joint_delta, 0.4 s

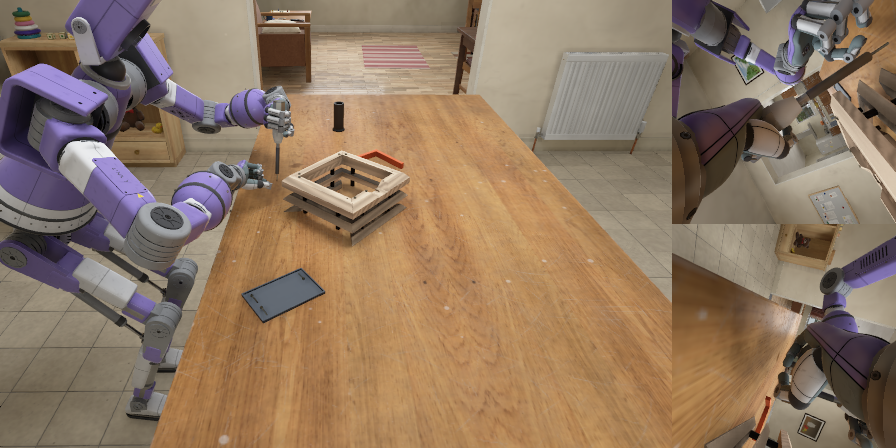R joints 93 41 -93 126 13 -23 -28, 443 80 44, 80 44 -41, -50 86 -4, 3, tips 17 33 107, 18 60 108, 6 43 72, -10 40 64. L joints 59 44 -20 109 131 -53 -149, 524 78 207, 72 -69 -1, 69 71 -13, 0, tips 35 -64 103, 20 -37 68, 6 -36 68, -9 -33 63. Torso joints 307. Base. Camera 606 -1022 638, 2 83 -56, 100 -2 1

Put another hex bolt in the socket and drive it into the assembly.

R643545518587679368556499t500501500i500500500m501500502r500500502 L589514448533434588610500t499498499i501492489m500490490r499490489
